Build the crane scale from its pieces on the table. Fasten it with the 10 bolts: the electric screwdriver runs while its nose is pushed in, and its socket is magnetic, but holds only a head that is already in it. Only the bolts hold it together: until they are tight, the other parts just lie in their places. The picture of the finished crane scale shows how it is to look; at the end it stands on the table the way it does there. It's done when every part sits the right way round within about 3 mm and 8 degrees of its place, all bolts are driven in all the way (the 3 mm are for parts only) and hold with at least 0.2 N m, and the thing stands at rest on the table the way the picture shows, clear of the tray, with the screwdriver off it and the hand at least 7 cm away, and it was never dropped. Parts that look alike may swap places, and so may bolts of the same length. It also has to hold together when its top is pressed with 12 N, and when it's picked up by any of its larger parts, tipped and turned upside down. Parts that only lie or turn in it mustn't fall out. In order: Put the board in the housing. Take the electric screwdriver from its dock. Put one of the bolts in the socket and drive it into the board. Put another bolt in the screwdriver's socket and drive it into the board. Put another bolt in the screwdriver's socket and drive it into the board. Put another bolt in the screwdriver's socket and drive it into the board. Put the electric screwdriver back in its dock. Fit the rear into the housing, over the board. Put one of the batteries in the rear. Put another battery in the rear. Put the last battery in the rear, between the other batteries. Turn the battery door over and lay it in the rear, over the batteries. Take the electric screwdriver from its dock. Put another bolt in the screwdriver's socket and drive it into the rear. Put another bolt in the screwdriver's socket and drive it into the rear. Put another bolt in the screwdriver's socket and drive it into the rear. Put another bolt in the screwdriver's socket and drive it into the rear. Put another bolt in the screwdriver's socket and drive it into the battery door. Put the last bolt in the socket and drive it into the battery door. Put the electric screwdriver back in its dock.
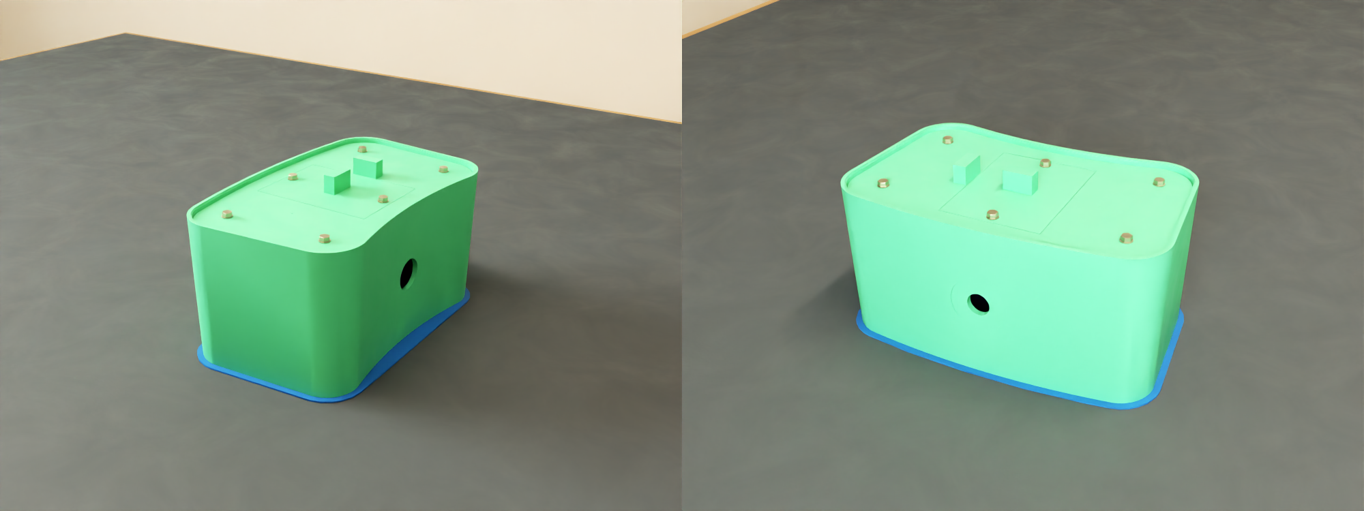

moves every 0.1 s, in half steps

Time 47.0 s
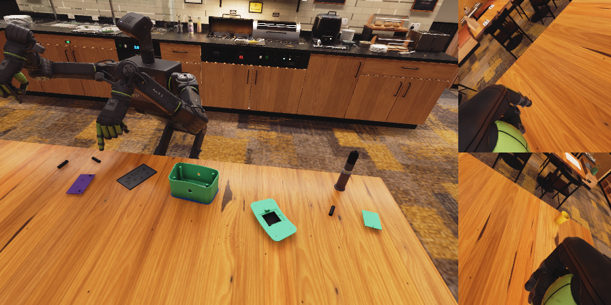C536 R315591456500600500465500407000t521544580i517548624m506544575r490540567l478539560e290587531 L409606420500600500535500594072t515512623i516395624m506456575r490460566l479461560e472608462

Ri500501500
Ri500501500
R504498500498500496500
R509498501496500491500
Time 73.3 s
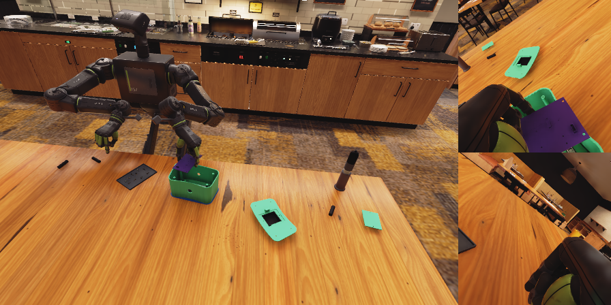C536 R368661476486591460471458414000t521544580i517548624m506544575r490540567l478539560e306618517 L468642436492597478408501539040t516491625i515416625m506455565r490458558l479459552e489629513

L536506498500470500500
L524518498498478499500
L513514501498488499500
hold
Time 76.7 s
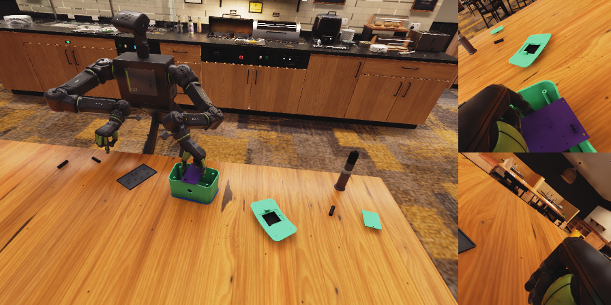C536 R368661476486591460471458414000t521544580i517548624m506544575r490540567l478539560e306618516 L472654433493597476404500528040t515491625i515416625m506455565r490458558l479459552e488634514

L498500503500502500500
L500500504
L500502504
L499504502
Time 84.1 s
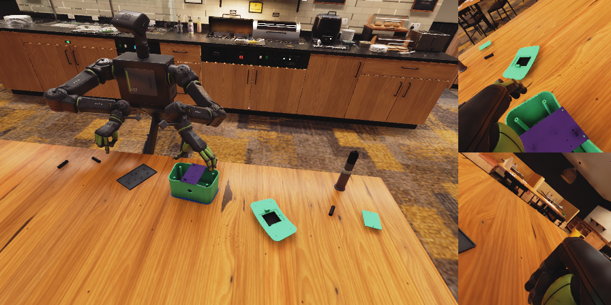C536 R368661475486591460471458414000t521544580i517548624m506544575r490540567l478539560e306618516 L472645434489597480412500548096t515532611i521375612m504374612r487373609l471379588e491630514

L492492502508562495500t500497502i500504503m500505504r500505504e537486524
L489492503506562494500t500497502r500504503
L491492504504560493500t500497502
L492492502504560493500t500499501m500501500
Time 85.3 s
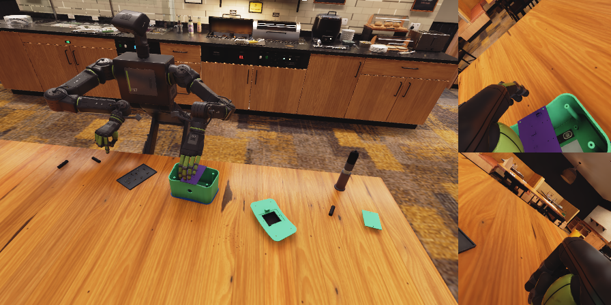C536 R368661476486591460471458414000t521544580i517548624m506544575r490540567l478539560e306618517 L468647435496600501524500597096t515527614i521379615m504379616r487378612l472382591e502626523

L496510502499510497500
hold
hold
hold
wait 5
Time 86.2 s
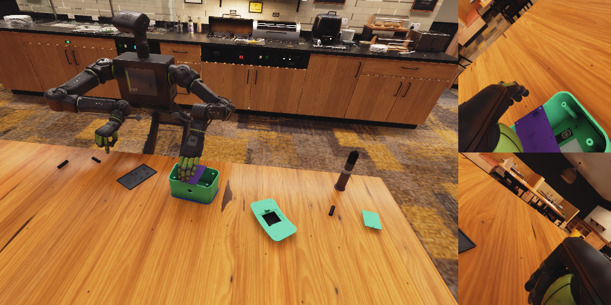C536 R368661476486591460471458414000t521544580i517548624m506544575r490540567l478539560e306618517 L467647435497600501526500597096t515527614i521379615m504379616r487378612l472382591e502626523

hold
L499500502t500499500i500502500r500501501l500501501
L501516503500502500500t500499501i500501501m500501501
L502534504499504502500
L501540503
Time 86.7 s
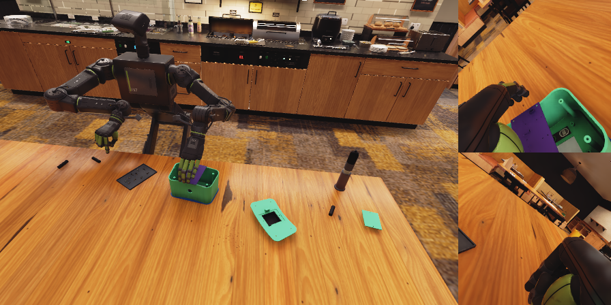C536 R368661476486591460471458414000t521544580i517548624m506544575r490540567l478539560e306618517 L468652435496600501527500596096t515526615i521380616m504379616r487379613l472383592e502628524

L501534503500502500500
L498518503
L498504503
hold
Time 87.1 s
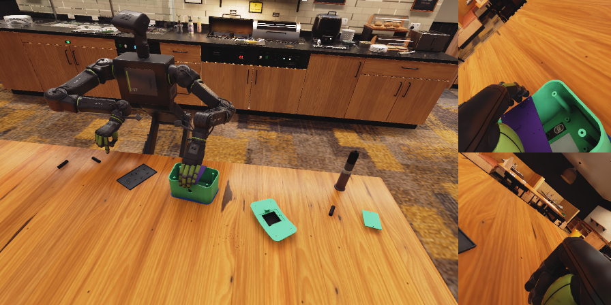C536 R368661476486591460471458414000t521544580i517548624m506544575r490540567l478539560e306618517 L468657435496600501528500596096t515526615i521380616m504380617r487379613l472383592e503630525

hold
Lt500498501i500504502m500504502r500504503l500502502
L497496501t500497502i500503501m500501500l500503503
Lt500495502i500505502m500501500r500507504l500506505
L496496502t500492503i500505502m500501500
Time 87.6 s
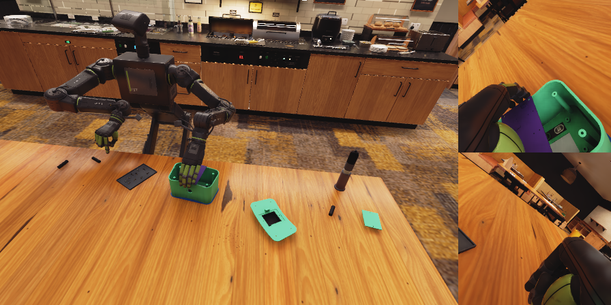C536 R368661476486591460471458414000t521544580i517548624m506544575r490540567l478539560e306618517 L468657435496600501528500596096t515524617i521384617m504381617r487383616l472386595e503630525

Lt500489504i500506503m500503501
Li500505502
L498496503i500505502m500503501r500502501l500501501
Lt500494502i500506503m500502501r500503502l500502502
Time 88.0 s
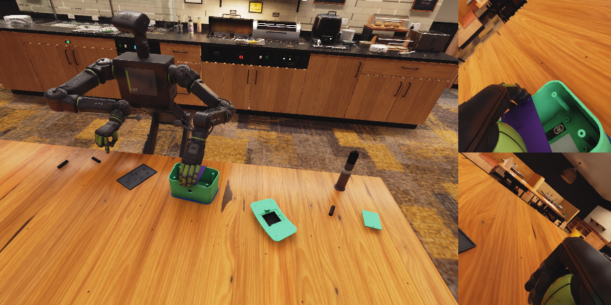C536 R368661476486591460471458414000t521544580i517548624m506544575r490540567l478539560e306618517 L468656435496600501528500596096t515517619i521387619m504384618r487386617l472389598e503630525

Lt500494502i500507503m500502501
L499496502t500493502m500502501r500502501l500502502
Lt500492503i500508503m500502502r500502501l500502501
Lr500503501
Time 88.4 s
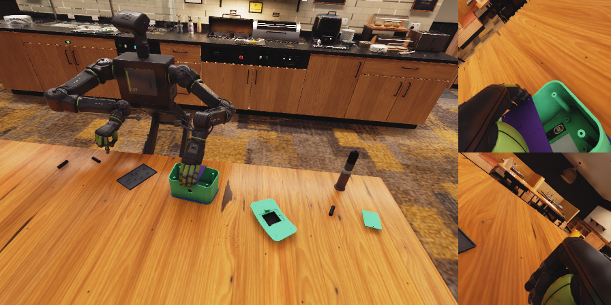C536 R368661476486591460471458414000t521544580i517548624m506544575r490540567l478539560e306618517 L468656435496600501528500596096t515517619i521387619m504387620r488387619l472393600e503630525

Lm500502501l500501500
Lt500491503i500509504m500502501
Lt500490503m500502501r500502501l500499499
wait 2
Lt499492502i499511504r500504501l499497498
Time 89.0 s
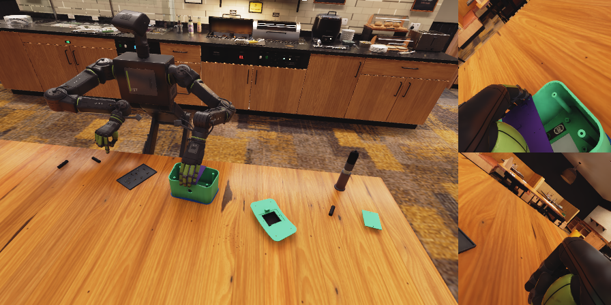C536 R368661476486591460471458414000t521544580i517548624m506544575r490540567l478539560e306618517 L468656435496600501528500596096t516516621i521386620m504388621r487387619l473398603e503630525

L497488501501496498500
L497470501501492498500
L498466499500482500500r500503501e500484493
L501474498500472500500t498492501
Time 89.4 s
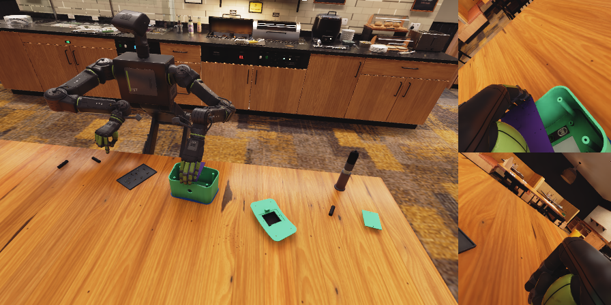C536 R368661475486591460471458414000t521544580i517548624m506544575r490540567l478539560e306618517 L468652435496600501521500598096t516516621i521387620m504388621r487387618l473398603e502628524

L501486498500466500500m501503500
L499494497498464499500t497493501m501503501r501503501
L501496498499464497500
L501494498500464500500t497494501
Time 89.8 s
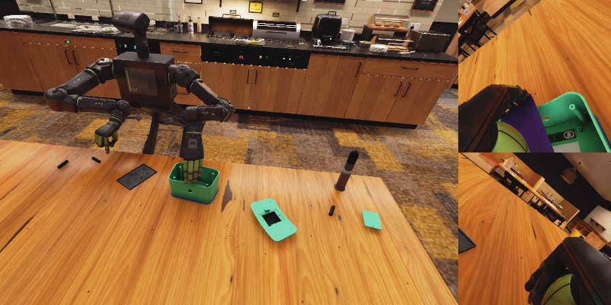C536 R368661476486591460471458414000t521544580i517548624m506544575r490540567l478539560e306618517 L468651434497600500497500600096t516515620i521386620m504387621r488387618l473398603e501628523

L502494497500464500500
L499496497501464498500
L499496497500464500500
L502496497498464499500
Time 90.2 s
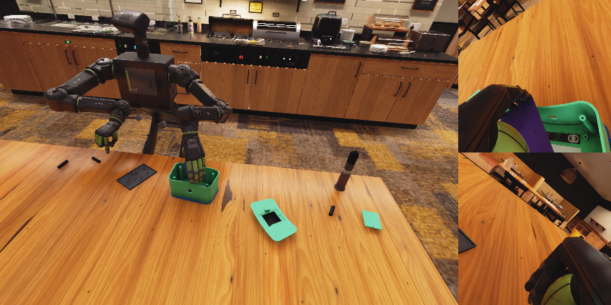C536 R368661476486591460471458414000t521544580i517548624m506544575r490540567l478539560e306618517 L469650433496600499466500594096t515516620i521387620m504387622r488387618l473398603e498628519

L504498498499464497500t498494501
L501498498501464498500
L499496497500464500500
L499496497500464500500
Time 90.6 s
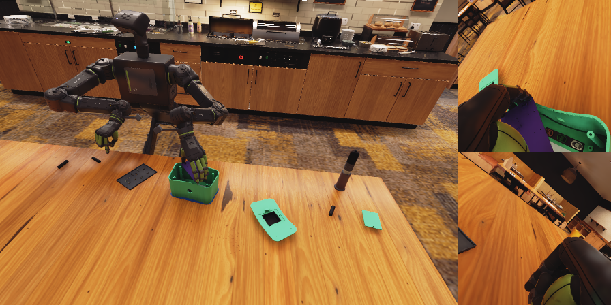C536 R368661476486591460471458414000t521544580i517548624m506544575r490540567l478539560e306618517 L469650432497600498441500581096t515516620i521387620m504388622r488387618l473397603e493629515

L501498498500464500500
L501496498500466500500i500510503r500504501
L501498498501466498500t498495501
L501498498501464498500
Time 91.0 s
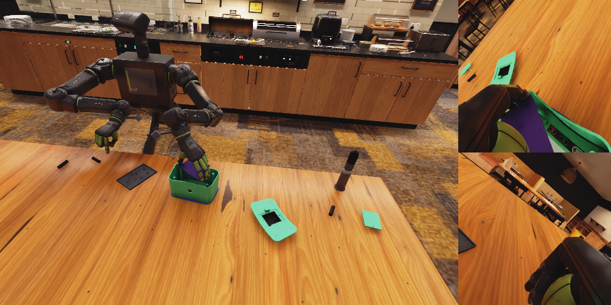C536 R368661476486591460471458414000t521544580i517548624m506544575r490540567l478539560e306618517 L470651431498600497422500562096t515516620i521387620m504388622r488387618l473397603e486629511

L499496497500464500500m500503500r500503501e471490478
L499496497500464500500
L501496498499464497500
L501498498501464498500
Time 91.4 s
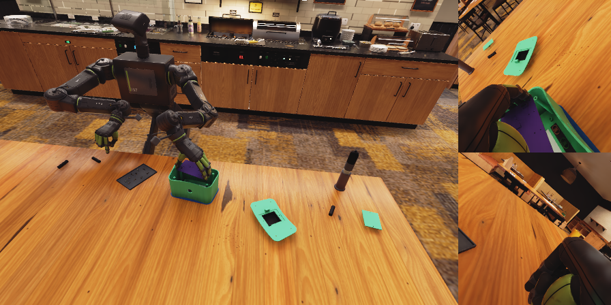C536 R368661476486591460471458414000t521544580i517548624m506544575r490540567l478539560e306618516 L470651430499600497407500538096t515516620i521387620m504388621r488388618l473397603e480627506

L500496500500472500500
L497496501m500503501
hold
hold
hold
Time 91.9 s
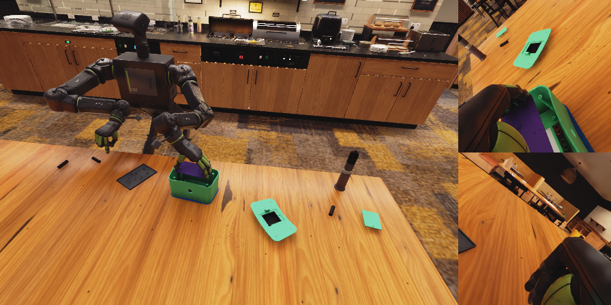C536 R368661476486591460471458414000t521544580i517548624m506544575r490540567l478539560e306618516 L471651429499600497403500526096t515516620i521387620m504388622r488388618l473397603e476626504

Lt499494501
Li500509503
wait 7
Lr500503501
hold
hold
hold
hold
L501508503496500500500r500504502
L500526504488500500500
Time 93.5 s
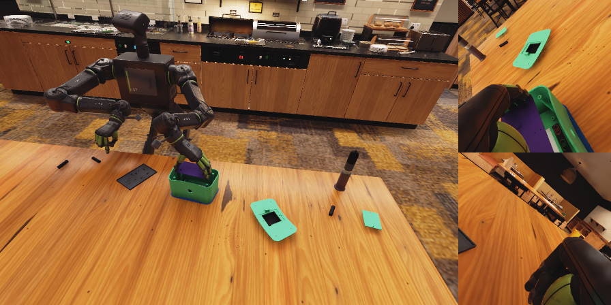C536 R368661476486591460471458414000t521544580i517548624m506544575r490540567l478539560e306618516 L471652429499600495404500526096t516516620i521387620m504388622r488388618l472396602e477627505

L499540506488500500500
L500544504r500505502
L501546503i500508503
L499546502
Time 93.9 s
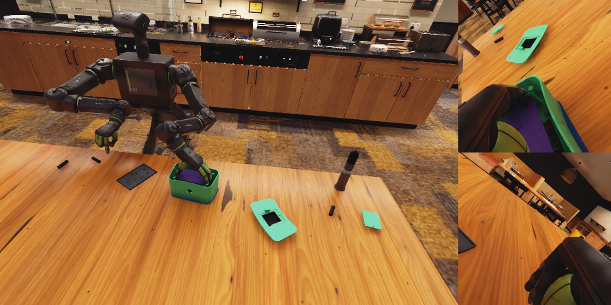C536 R368661476486591460471458414000t521544580i517548624m506544575r490540567l478539560e306618516 L471662429499600490404501526096t516516620i521388620m504388622r488388619l472396602e479633508

L499546502r500505502e500514507
L499542502
L499530502r500506502
L497512501
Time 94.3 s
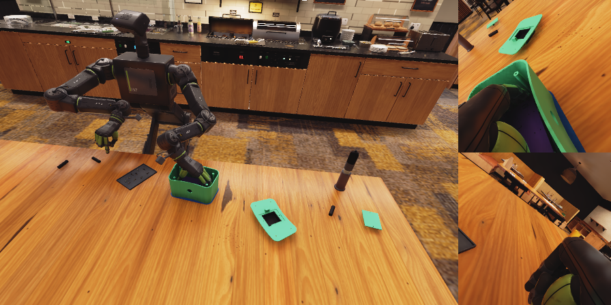C536 R368661476486591460471458414000t521544580i517548624m506544575r490540567l478539560e306618516 L471671429499600490404501526096t516516620i521387620m504388622r487388619l472396602e479636510

L499500502t498494501
Lm500504501
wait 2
Lt497494502m500503501r501505502
hold
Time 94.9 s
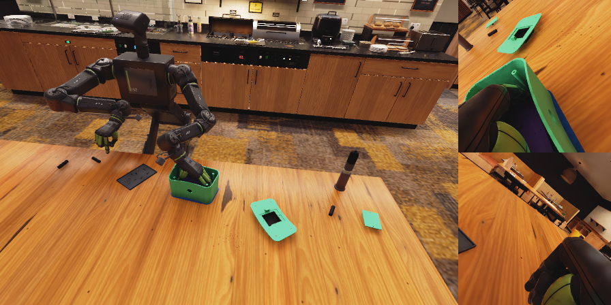C536 R368661476486591460471458414000t521544580i517548624m506544575r490540567l478539560e306618516 L471672429499600490404501526096t516517620i521388620m504389622r488389620l472396602e479637510

hold
Lr500505502
Lt498493501r500506502
hold
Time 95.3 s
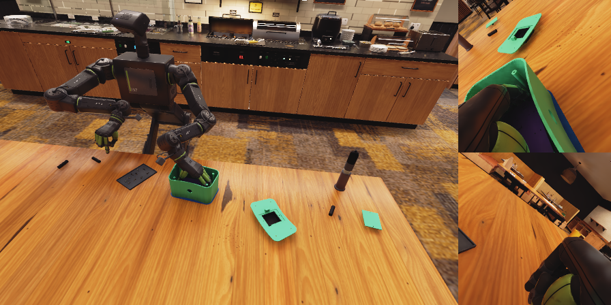C536 R368661476486591460471458414000t521544580i517548624m506544575r490540567l478539560e306618516 L471672429499600490404501526096t515517620i521388620m504389622r487388620l472396602e479637510

L496496502
L495498504
L497500505
L500502504
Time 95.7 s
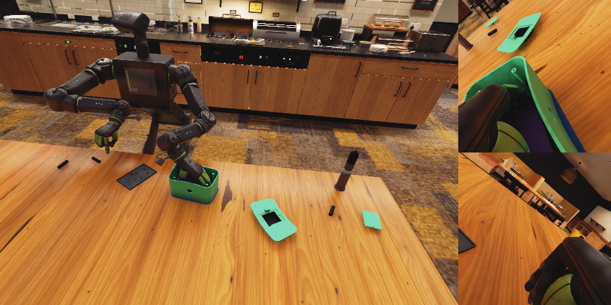C536 R368661476486591460471458414000t521544580i517548624m506544575r490540567l478539560e306618516 L471672429499600490404501526096t515517620i521388620m504389622r487388620l472396602e479637510

L499502502r501506502
L497502501
L497504501
L499504502
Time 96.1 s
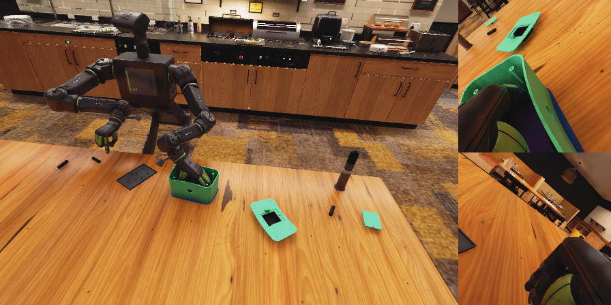C536 R368661476486591460471458414000t521544580i517548624m506544575r490540567l478539560e306618516 L471673429499600490404502526096t515517620i521388620m504389622r488388620l472396602e478637510

L499496502i500508503
hold
L499496502
hold
hold
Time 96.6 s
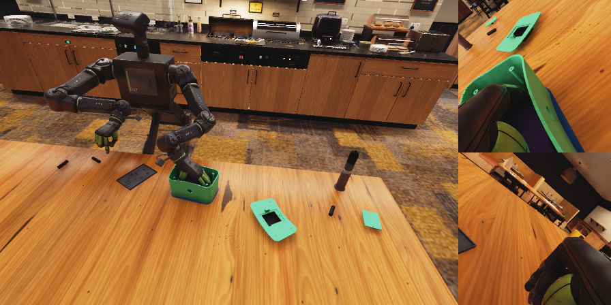C536 R368661476486591460471458414000t521544580i517548624m506544575r490540567l478539560e306618516 L471673429499600490404502526096t515517620i521388620m504389622r488388620l472396602e478637510

hold
Lt498495501i500507502r500505501
Lt499498500i500502501m500501500r500502501l500499500
Lt500501499i500499499m500499499r500499500
Lt500502499i500497499m500497499r500497499l500498499
